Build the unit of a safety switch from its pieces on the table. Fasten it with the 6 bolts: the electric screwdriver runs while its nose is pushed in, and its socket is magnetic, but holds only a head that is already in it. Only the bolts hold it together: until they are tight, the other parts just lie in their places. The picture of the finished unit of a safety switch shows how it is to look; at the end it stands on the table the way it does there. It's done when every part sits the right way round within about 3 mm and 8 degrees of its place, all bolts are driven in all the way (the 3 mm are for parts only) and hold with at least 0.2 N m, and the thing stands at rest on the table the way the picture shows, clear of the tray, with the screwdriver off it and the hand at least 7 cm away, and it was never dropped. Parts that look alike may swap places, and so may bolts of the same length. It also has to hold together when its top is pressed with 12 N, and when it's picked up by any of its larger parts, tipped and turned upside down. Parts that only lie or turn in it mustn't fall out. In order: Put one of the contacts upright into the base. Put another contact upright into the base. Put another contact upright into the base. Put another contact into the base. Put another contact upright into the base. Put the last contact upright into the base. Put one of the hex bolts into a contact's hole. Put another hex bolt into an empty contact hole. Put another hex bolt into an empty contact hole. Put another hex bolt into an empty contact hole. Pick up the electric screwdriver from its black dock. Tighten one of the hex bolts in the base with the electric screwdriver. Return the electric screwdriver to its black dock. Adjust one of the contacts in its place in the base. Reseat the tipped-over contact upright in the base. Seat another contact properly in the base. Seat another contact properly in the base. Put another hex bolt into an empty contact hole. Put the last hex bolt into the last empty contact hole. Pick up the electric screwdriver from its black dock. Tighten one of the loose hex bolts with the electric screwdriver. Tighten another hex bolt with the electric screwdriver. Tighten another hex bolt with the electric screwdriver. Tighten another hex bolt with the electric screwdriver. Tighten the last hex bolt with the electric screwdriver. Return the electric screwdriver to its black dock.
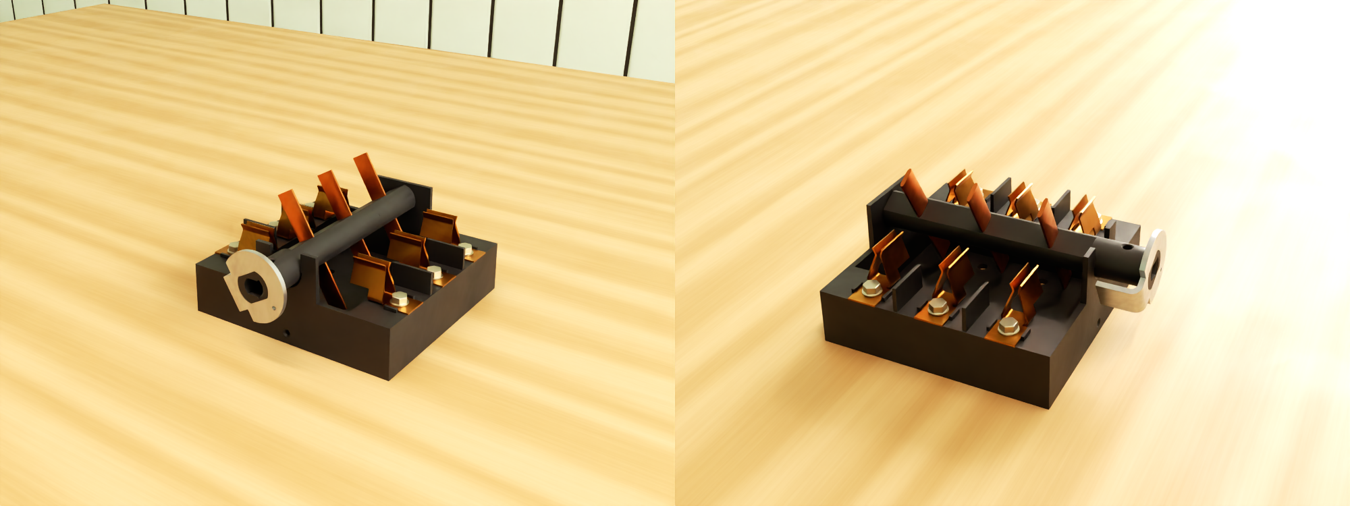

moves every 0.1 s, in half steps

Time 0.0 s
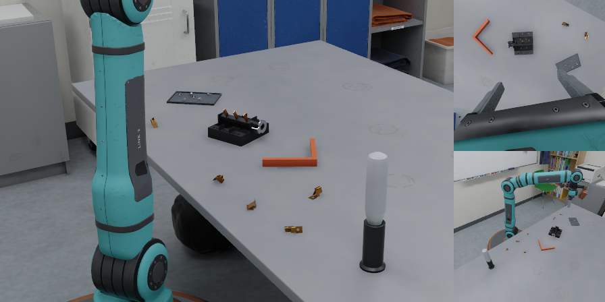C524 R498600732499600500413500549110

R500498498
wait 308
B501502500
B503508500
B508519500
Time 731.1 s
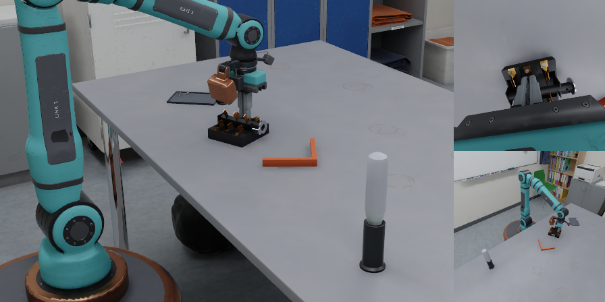C524 R500680721499600500579501438004

hold
hold
R498498500500500500507
hold
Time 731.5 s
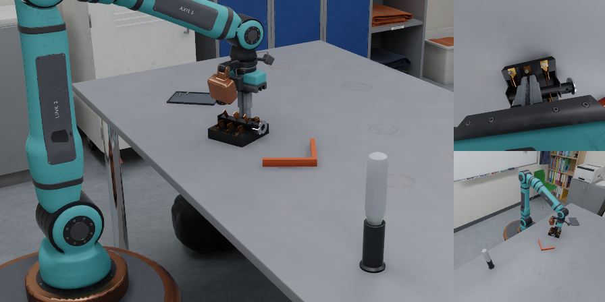C524 R500680722499600500579501438004

hold
hold
hold
hold
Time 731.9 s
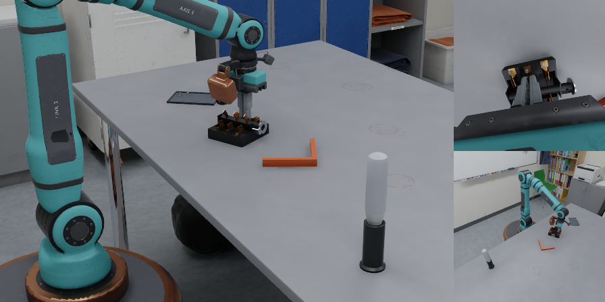C524 R500680722499600500579501438004

hold
hold
hold
hold
hold
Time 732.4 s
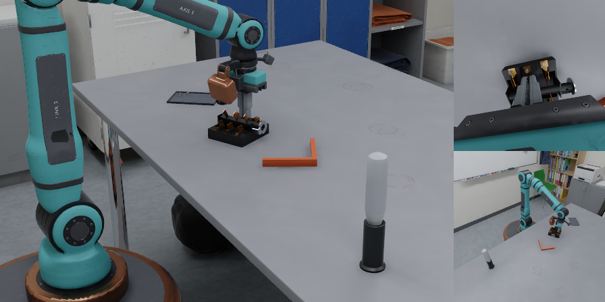C524 R500680722499600500579501438004

hold
hold
R500496498
R500494498
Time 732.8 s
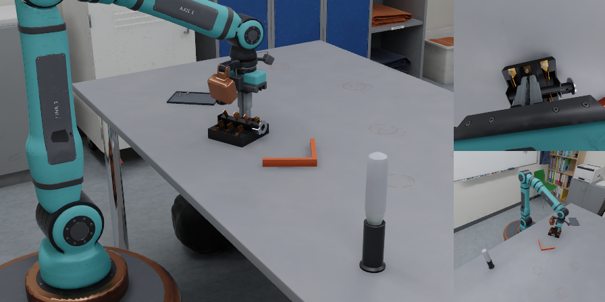C524 R500680722499600500579501438004

R501492498
R501490498
R500490500
hold
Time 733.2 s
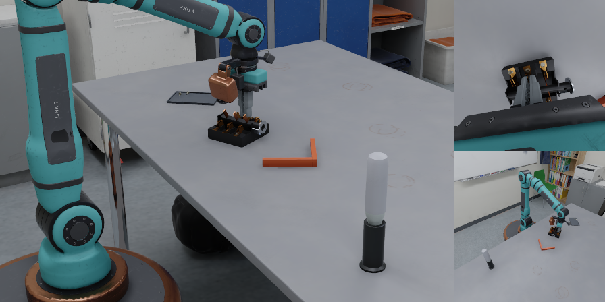C524 R501679721499600500579501438004

R498494500
hold
hold
hold
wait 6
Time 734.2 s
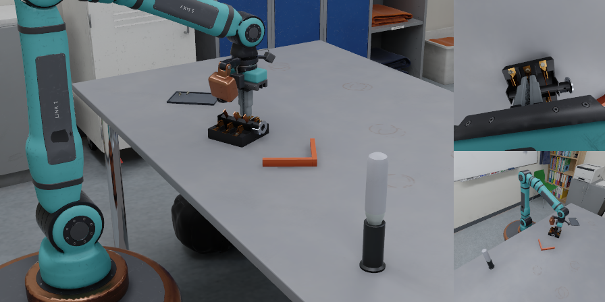C524 R501678721499600500579501438004

hold
hold
hold
hold
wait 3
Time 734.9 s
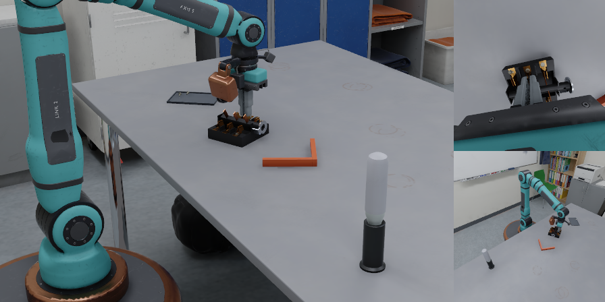C524 R501678721499600500579501438004

hold
hold
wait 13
R498500499
R498502499
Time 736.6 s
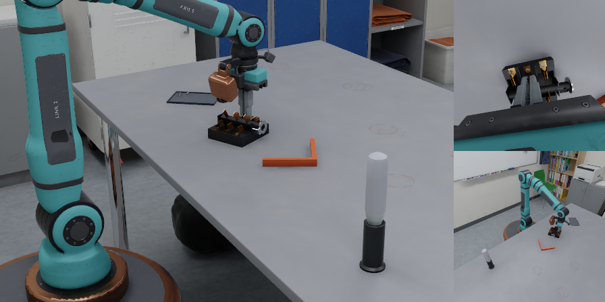C524 R501678721499600500579501438004

R498504499
hold
hold
hold
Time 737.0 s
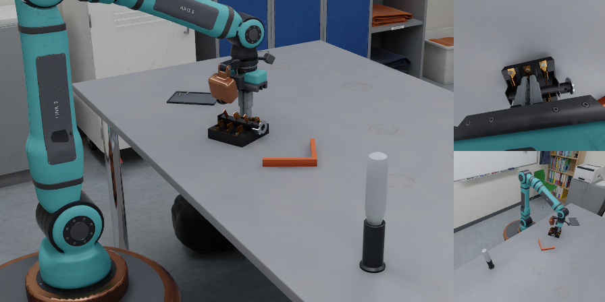C524 R501679721499600500579501438004

R498500499
R500500498
R500500500
R500498502
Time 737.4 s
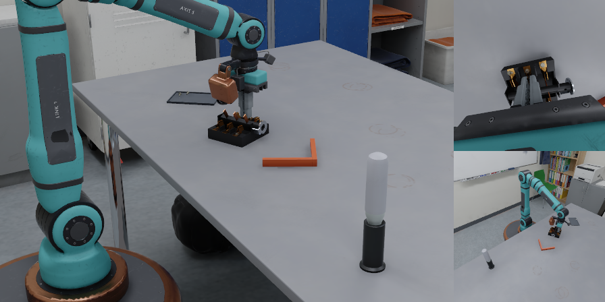C524 R501679721499600500579501438004

hold
R496496501
hold
R496498499
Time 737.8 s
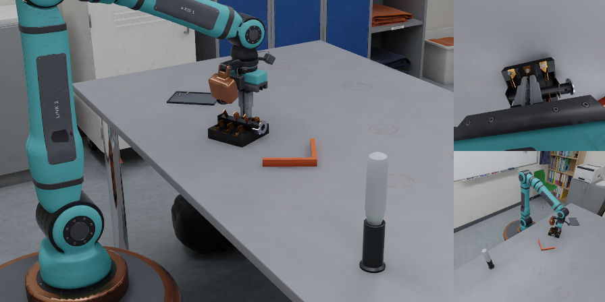C524 R501679722499600500579501438004

R498500499
R500502498
hold
R500500498
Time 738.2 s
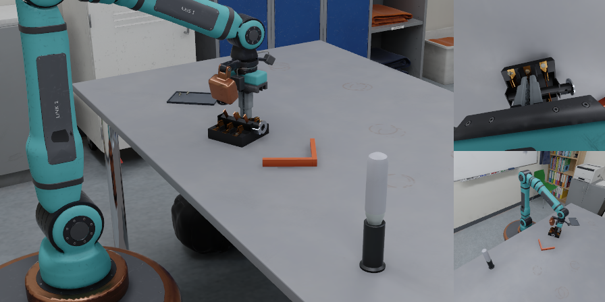C524 R501680722499600500579501438004

R498500499
hold
hold
hold
